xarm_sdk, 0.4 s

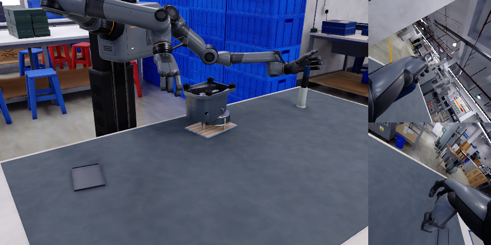R 547 -310 263, 0 -1 -100, 78 -63 0, 27, tips 17 16 108, 27 76 109, 6 44 75, -13 40 67. L 743 540 244, 82 -53 24, -53 -85 -7, 0, tips 67 -95 80, 27 -81 105, 6 -84 111, -16 -79 105. Base. Camera 1235 -1138 613, -56 73 -39, 79 61 0
right.set_servo_cartesian([546.8, -310.5, 262.5, 179.9, 0.3, 51.1])
right.set_gripper_position(238)
right.move_thumb(16.9, 16.4, 107.5)
right.move_index(26.6, 75.7, 108.7)
right.move_middle(5.6, 43.9, 74.6)
right.move_ring(-13.1, 40.2, 67.0)
left.set_servo_cartesian([743.2, 540.5, 244.2, -15.2, -75.4, 162.8])
left.set_gripper_position(0)
left.move_thumb(67.4, -94.7, 79.6)
left.move_index(27.2, -80.8, 104.6)
left.move_middle(5.6, -84.4, 110.6)
left.move_ring(-15.8, -79.2, 105.5)
base.move(0.0, 0.0, 0.0)

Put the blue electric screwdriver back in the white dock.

right.set_servo_cartesian([546.8, -310.8, 262.9, 179.8, 0.2, 51.1])
right.set_gripper_position(240)
right.move_thumb(17.0, 16.2, 107.5)
right.move_index(26.2, 75.8, 108.7)
right.move_middle(5.6, 44.0, 74.2)
right.move_ring(-13.1, 40.2, 67.1)
left.set_servo_cartesian([743.4, 539.8, 301.3, -15.0, -75.3, 162.7])
left.move_thumb(66.8, -95.5, 79.4)
left.move_index(27.3, -80.8, 104.6)
left.move_middle(5.6, -84.4, 110.7)
left.move_ring(-15.8, -79.4, 106.0)
base.move(0.0, -0.1, 0.0)
